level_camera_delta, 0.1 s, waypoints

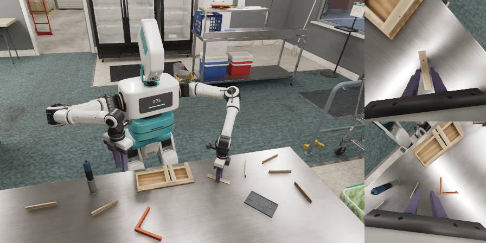R -250 773 793, 0 100 0, 83 0 -55, 32. L 237 1022 974, 0 100 0, 41 0 91, 34. Base. Camera 1035, 2 55 83, 100 -3 0

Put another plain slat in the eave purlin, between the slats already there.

R500500501500499500500 L499500501501500500466 B500500500
